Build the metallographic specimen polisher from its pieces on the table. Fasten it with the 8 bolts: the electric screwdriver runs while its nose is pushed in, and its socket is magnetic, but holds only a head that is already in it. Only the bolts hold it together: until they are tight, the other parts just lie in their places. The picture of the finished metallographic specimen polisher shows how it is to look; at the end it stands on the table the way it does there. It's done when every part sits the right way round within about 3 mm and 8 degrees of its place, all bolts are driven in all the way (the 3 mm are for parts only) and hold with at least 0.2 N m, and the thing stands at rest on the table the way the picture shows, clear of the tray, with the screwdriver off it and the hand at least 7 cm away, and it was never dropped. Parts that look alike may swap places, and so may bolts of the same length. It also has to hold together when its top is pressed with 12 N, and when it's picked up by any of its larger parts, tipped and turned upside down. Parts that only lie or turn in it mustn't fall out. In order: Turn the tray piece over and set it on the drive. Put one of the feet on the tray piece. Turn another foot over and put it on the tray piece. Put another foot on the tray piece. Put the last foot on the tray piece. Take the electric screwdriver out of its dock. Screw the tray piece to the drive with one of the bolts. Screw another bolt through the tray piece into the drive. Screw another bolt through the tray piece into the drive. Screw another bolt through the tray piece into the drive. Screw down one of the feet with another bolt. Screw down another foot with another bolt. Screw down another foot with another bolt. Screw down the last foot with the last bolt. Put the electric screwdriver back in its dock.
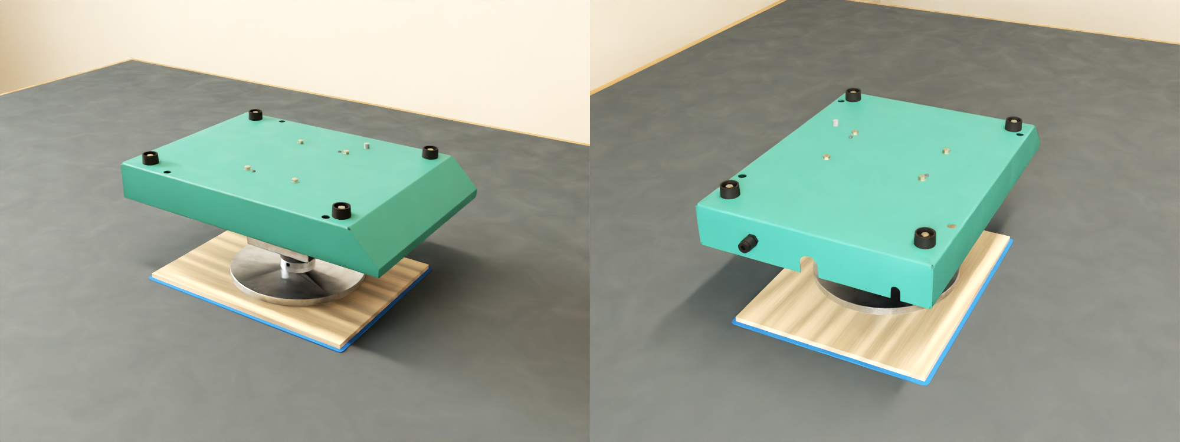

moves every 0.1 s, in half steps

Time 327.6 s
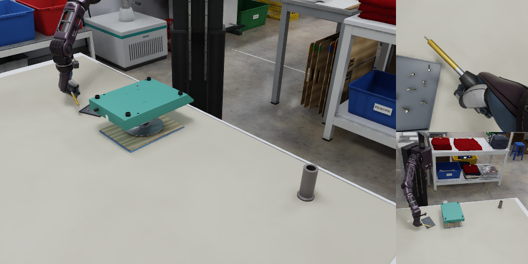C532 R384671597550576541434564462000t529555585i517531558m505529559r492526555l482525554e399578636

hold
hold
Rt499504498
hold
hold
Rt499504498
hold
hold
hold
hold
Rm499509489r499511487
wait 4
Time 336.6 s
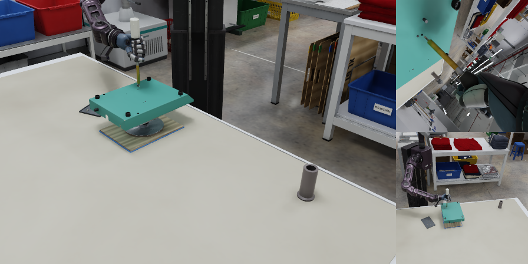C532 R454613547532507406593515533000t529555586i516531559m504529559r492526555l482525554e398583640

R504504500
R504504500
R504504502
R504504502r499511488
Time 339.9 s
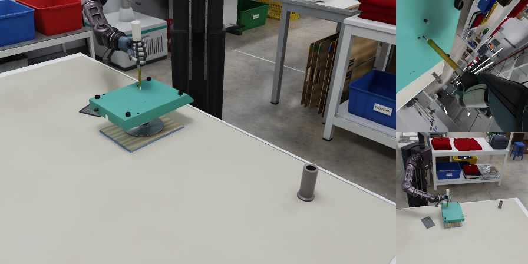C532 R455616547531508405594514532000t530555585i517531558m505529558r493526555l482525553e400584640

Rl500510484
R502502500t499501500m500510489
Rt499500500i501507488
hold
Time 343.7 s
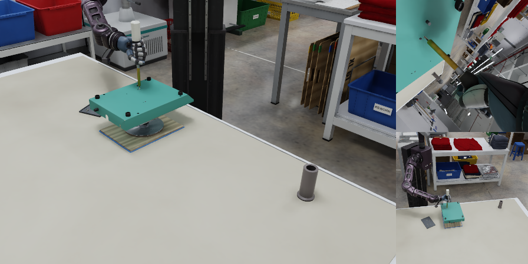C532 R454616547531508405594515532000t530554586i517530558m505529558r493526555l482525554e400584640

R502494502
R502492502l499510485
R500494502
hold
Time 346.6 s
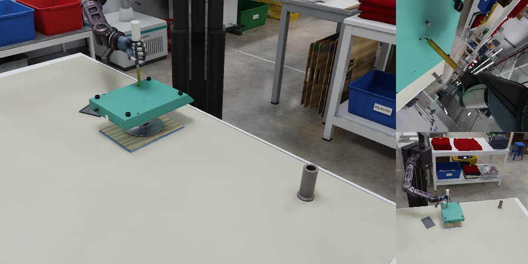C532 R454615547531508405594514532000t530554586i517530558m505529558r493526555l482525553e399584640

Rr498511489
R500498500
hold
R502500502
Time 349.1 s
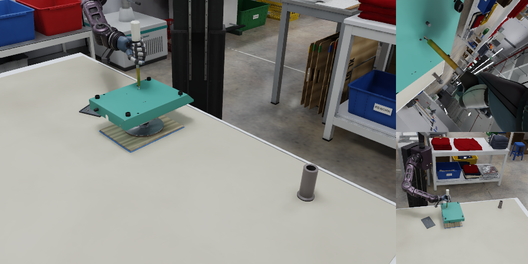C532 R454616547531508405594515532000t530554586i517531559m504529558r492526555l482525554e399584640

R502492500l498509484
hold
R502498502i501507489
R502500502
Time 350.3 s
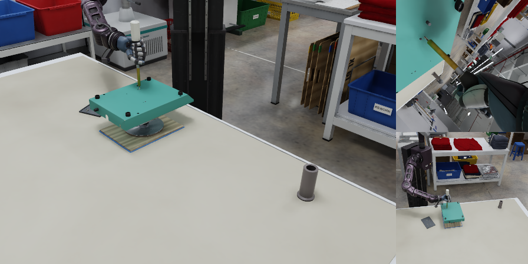C532 R454615547531508405594514532000t530554586i516531559m505529558r492526555l482525553e399584640

R502500498
R502500500
R502502502
hold
Ri501507489r499511488
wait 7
R502500502
R502496502
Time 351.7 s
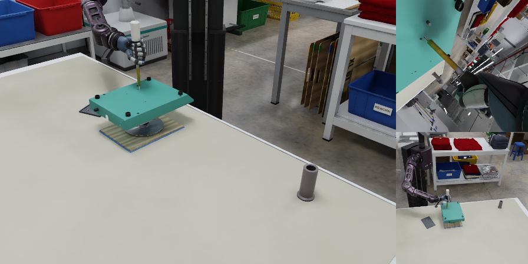C532 R454616547531508405594514532000t529554586i516531559m505529558r493526555l482525553e400584640

R500492502
R500488504
R503486508
hold
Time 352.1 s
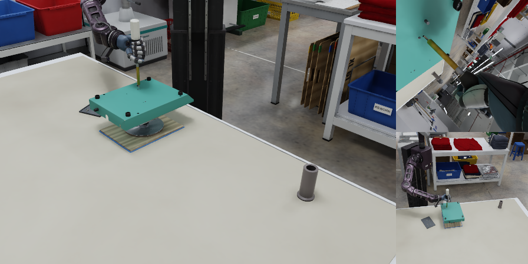C532 R454614547531508405594515532000t529554586i517531558m505529558r493526555l482525553e399583641

hold
hold
hold
hold
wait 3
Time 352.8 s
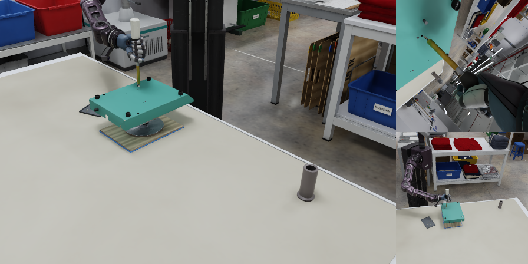C532 R454614548531508405594514532000t529554586i517531558m505529558r493526555l482525553e399583641

hold
hold
Ri502507489
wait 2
R504498500i501507489
R506500499500500502500
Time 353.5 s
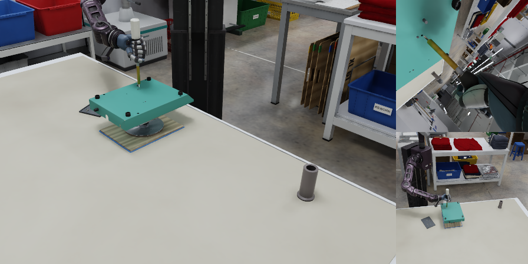C532 R454614547531507405594515532000t530554586i517531558m505529558r493526555l482525553e399583641

R506500499
R506502499
R504502500
R504502502
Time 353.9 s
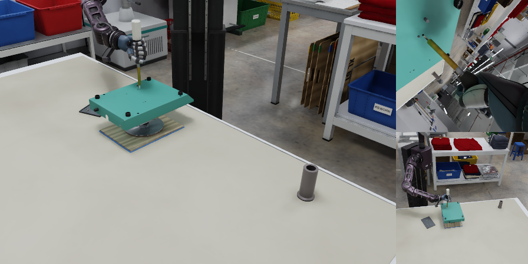C532 R455615547531507405593515532000t530554586i517531558m505529558r493526555l482525553e399584640

R504502502
Rl499510485
R502500504i500507489
R500500504r498511488
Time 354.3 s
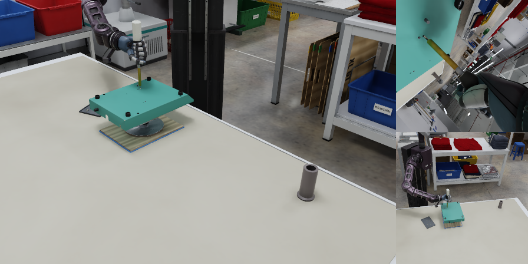C532 R455615547531507405593515532000t530554586i517531558m505529558r493526555l482525554e400584640

R500500500m499510489
R500498498
R506498499
R508498501
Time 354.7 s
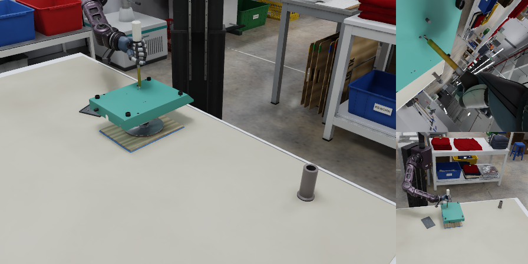C532 R455616546531507405594515532000t529554586i516531558m504529558r492526555l482525554e400584640

R505498506
R501498506
R498500504i501507489
R500500500
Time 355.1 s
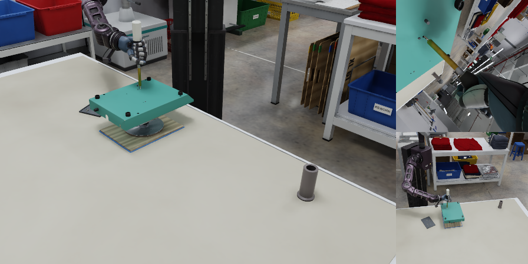C532 R455616547531507405594515532000t529554586i516531558m504529558r492526555l482525554e400584640

R502500500
hold
hold
Rm500510490
Rr499511489
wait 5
R502496502m500510489
R502492502r499511488
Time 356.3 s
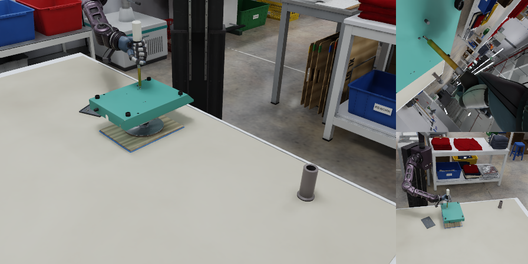C532 R455616547531508405593515532000t530554586i517531558m504529558r492526555l482525554e400584640

R502492500
hold
R504500500
hold
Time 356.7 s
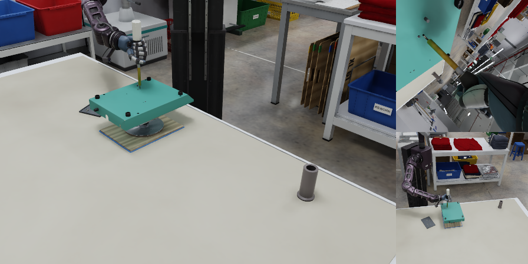C532 R455615546531508405593515532000t530554586i517531558m505529558r493526555l482525554e400584640

R502500504
R503500506i502507489
R500500504
R498500500
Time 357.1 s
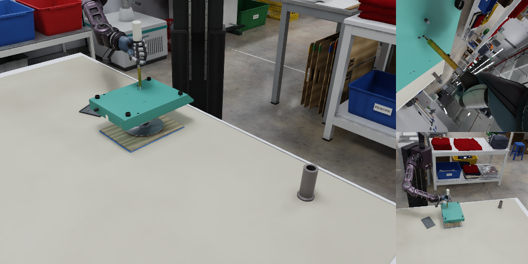C532 R455615547531507405593515532000t530554586i517531558m505529558r493526555l482525554e400584640

R500500498i501507489
R506500495
R506498499
R505498506
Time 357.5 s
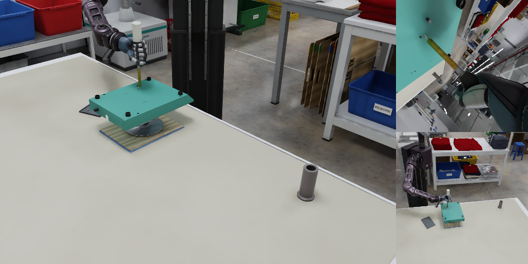C532 R455616546531508405593515532000t530554586i517530558m505529558r493526555l482525554e400585639

R503498506l498509484
R502498502
R502500500
hold
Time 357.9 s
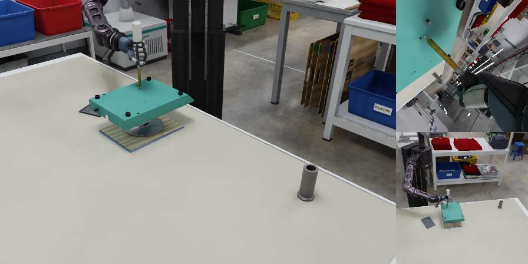C532 R455616546531508405593515532000t530554586i517530558m505529558r493526555l482524553e400585640

R502498502
Ri500507489l499510484
hold
R502498502
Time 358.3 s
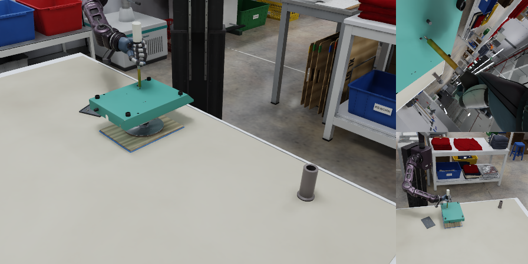C532 R455616547531508405593515532000t530554586i516530558m505529558r493526555l482525553e400585640

R502502502l499510484
R502506502
R502506502
R502506502
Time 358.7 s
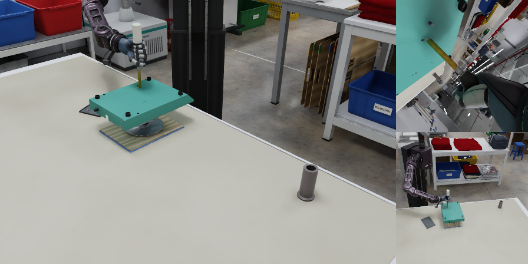C532 R455617547531508405593515532000t530554586i516530558m505529558r493526555l482525553e400585640

R502508502
R502508500l500510484
hold
R502506502i501507489
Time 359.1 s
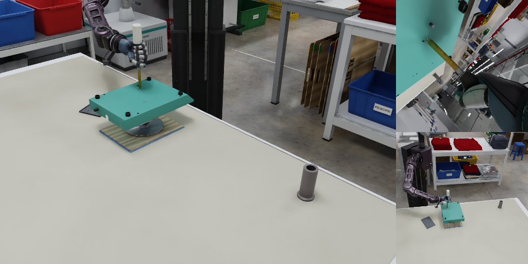C532 R455618547531508405593515532000t529554586i516530558m505529558r493526555l482525553e401586639

R502506502
hold
hold
R502506502l499510484
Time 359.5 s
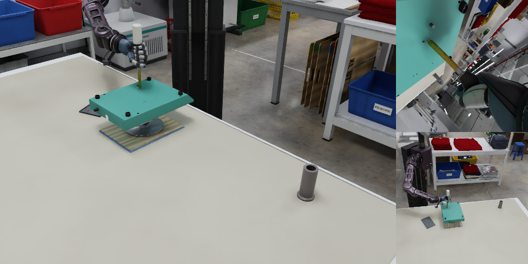C532 R455618547531508405593515532000t530554586i516530558m505529558r493526555l482525553e401586639

Rm500510490
hold
hold
R502508502
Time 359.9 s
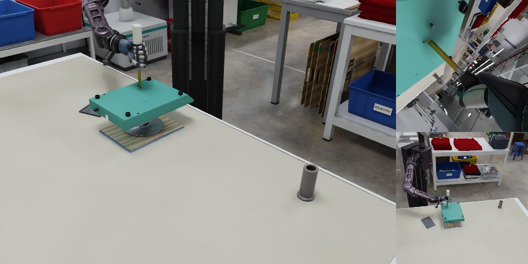C532 R455618547531508405593515532000t530554586i516530558m505529558r493526555l482525553e401586639

Rr498511488
R502506502
hold
hold
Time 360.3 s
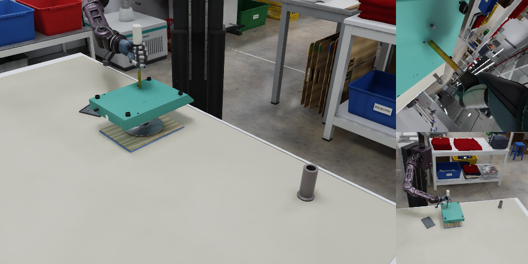C532 R455618547531508405593515532000t530554586i516530558m505529558r492526555l482525553e401586639

hold
hold
hold
R502506502
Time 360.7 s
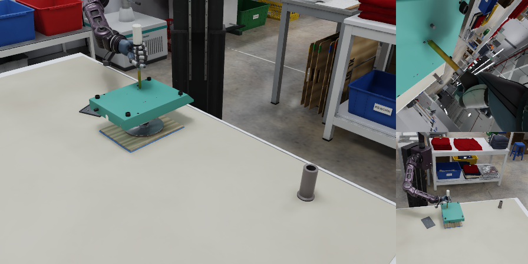C532 R455618547531508405593515532000t530554586i516530558m505529558r492526555l482525553e401586639

hold
hold
R502508500i502507489
Rr499511489
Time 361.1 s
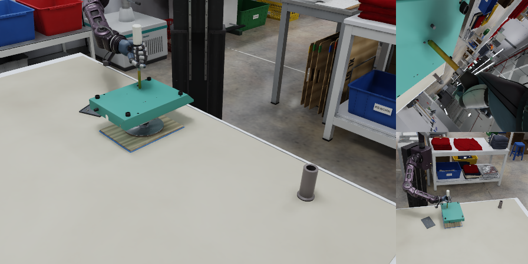C532 R455619547531508405593515532000t530554586i517530558m505529558r492526555l482525553e401586639

R502506502
hold
hold
hold
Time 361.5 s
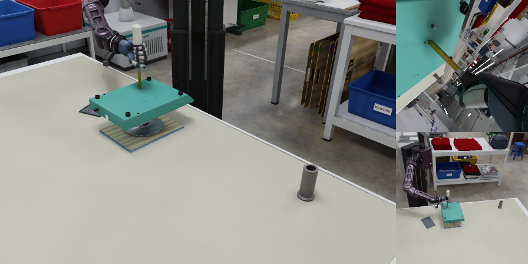C532 R455619547531508405593515532000t530553586i517530558m505529558r492526555l482525553e401586639

Ri501508489
hold
R502508502r499511488
hold
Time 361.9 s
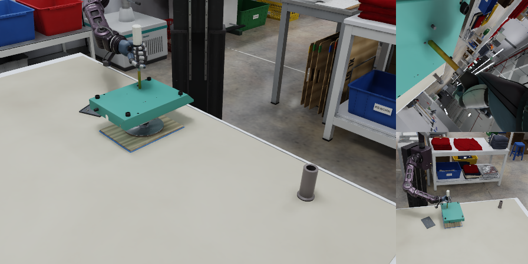C532 R455619547531508405593515532000t530554586i517531558m505529558r492526555l482525553e401586639

hold
Ri501508489
hold
Rm499510489
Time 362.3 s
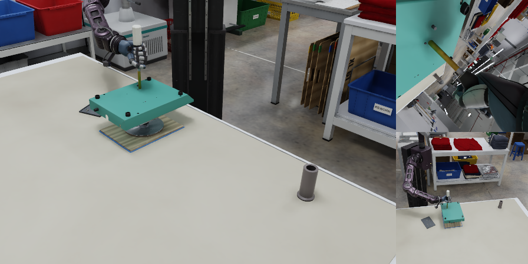C532 R455619547531508405593515532000t530554586i517531558m505529558r493526555l482525553e401586639

hold
hold
hold
Ri500508489
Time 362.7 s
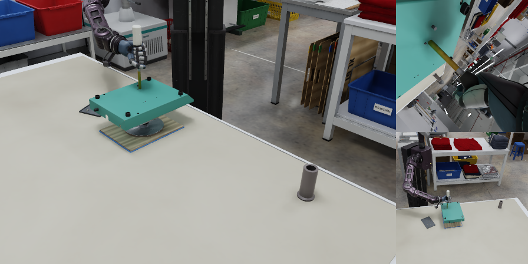C532 R455619547531508405593515532000t530554586i517531558m504529558r493526555l482525553e401586639

hold
hold
R504506502
R504508502
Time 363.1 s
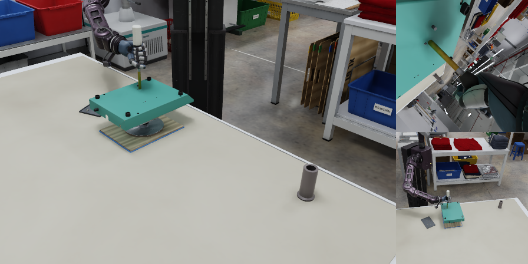C532 R455619547531508405593515532000t529554586i516531558m504529558r492526555l482525553e401586639

Rm500510490
Ri501508489
hold
hold
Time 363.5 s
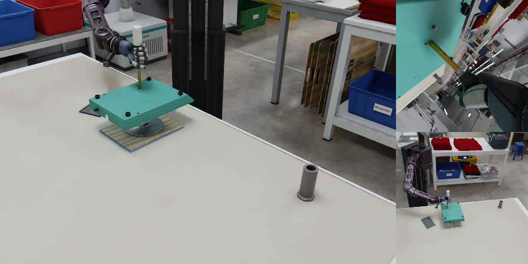C532 R455619547532508405593515533000t529554586i516531558m504529558r492526555l482525554e401586639

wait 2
Ri502507489
Rm500510489e507516505
hold
R502502502
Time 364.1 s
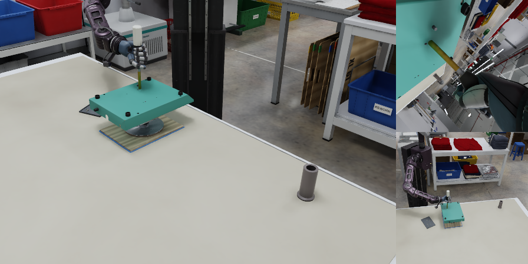C532 R455619547531508405593515532000t530554586i517531558m505529558r493526555l482525554e402587640

R502492502
R502486502
R504480502
R502480502
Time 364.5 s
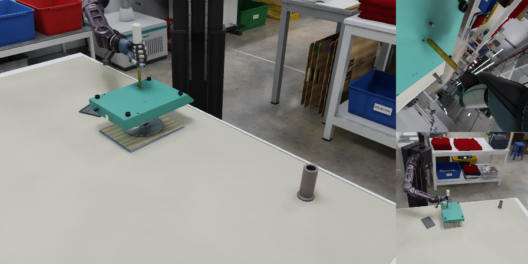C532 R455617546531508405593515532000t530554586i517531558m505529558r493526555l482525554e401586640

R502490504
Ri500508489
hold
hold
Rl498510484
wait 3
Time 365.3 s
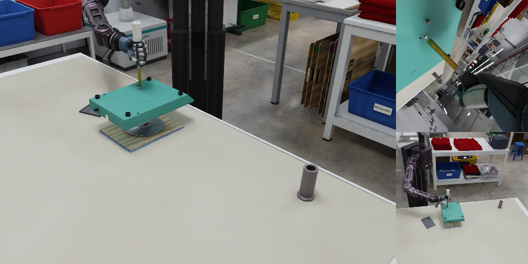C532 R455616547531507405593515532000t529554586i516531558m505529558r493526555l482525553e400586640

Rl499510484
hold
hold
Ri501507489
hold
hold
hold
Rl500510484
hold
hold
hold
hold
Rl499510484
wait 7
Rm500510490
hold
hold
Rr498511488
hold
hold
hold
hold
Ri502507489
hold
hold
hold
Ri501507489
hold
hold
hold
Rl498509484
Ri500507489
Rr499511489
Rl499510484
Rm499510489
hold
Rl499510484
hold
hold
hold
Rr499511488
R502490502500498504500l500510484
R502478504501496508500
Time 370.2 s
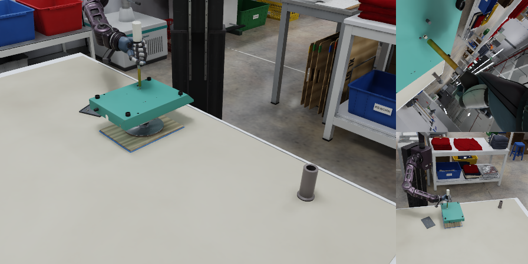C532 R455615547532508405593516533000t530554586i516531558m504529558r493526555l482525553e400585640

R503476510502490520500
R504486518501484534500i501507489
R500504524502478546500
R497520528503474552500
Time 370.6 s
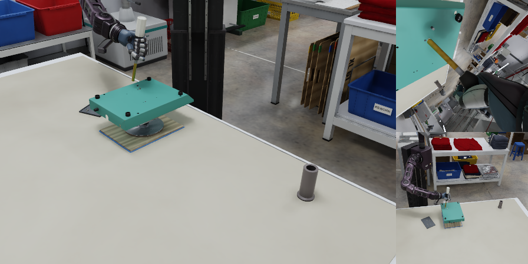C532 R456614550539516409583536542000t530554586i517531558m504529558r493526555l482525554e396575638

R493532533505472554500m500510490
R487540535507470552500
R484546542509466551500
R478552546510464549500l499510484
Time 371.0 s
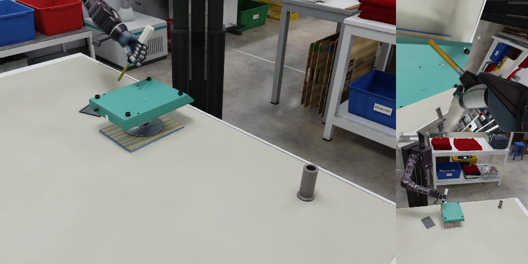C532 R454621556548532418557559557000t530554586i517531558m504529558r493526555l482525554e396567635

R472556551510462547500
R465558555510460541500
R459560560509458535500
R455560562509458529500
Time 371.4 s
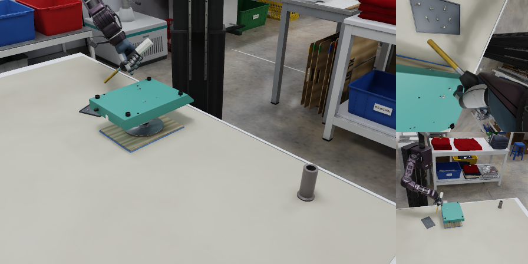C532 R447635568555554436517568571000t530554586i517531558m504529558r493526555l482525553e396566634

R455558562506458524500
R453556562506458518500m500510489e495506511
R451556561503458514500
R451558561499460512500
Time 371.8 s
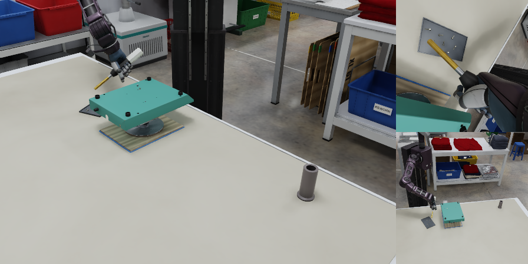C532 R435649583563565458480566573000t530554586i517531558m505529558r493526555l482525553e395568637

R451562559499462510500
R453564554497464508500
R460564544497470506500r498511488
R471560531496478504500
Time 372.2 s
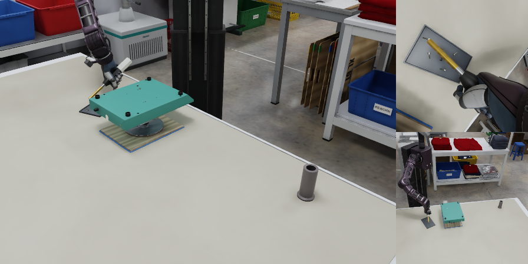C532 R425664594569568474459566563000t530554586i517531558m505529558r493526555l482525553e394572640

R484550520498488504500
R495538509
R500524504500500502500
hold
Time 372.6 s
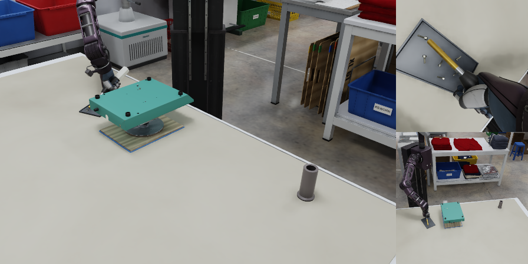C532 R423673597570568477454566559000t530554586i517531558m505529558r492526555l482525553e397578639

R500498500500500502500
hold
Rl498509484
hold
hold
Rl499510484
hold
hold
hold
Rl500510484
Rr499511489
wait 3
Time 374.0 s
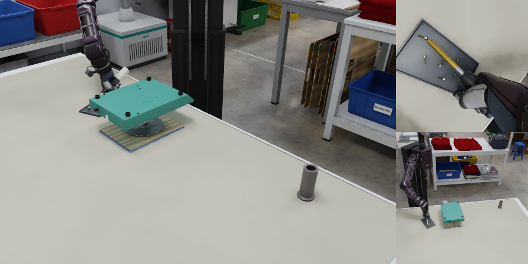C532 R423673597569568477454566559000t530554586i517531558m505529558r493526555l482525553e397578639

hold
Rm500510490
hold
Rl499510484
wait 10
R498498502r499511488
R494498503
R490498501498500502500
R488498499
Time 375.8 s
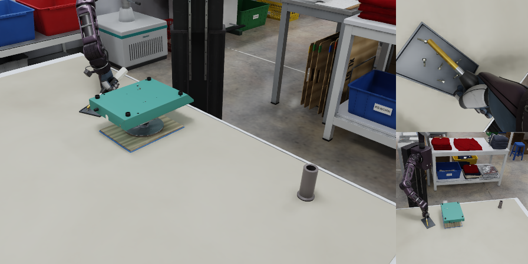C532 R422673597569569477454566559000t530554586i517531558m505529558r493526555l482525553e396578639

R488500501m499510489
R492502501
R496504502
R500504502i502507489
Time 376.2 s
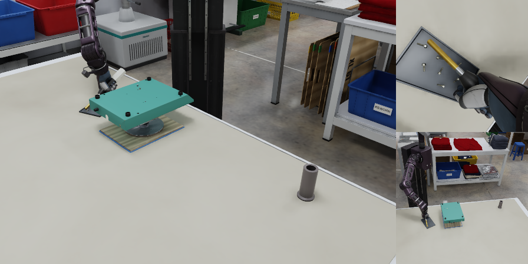C532 R419674597569569477454566559000t530554586i517531558m504529558r493526555l482525553e397578640

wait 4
Ri501508489
Rm500510490r498511489
hold
hold
hold
Ri501508489
hold
R508498499
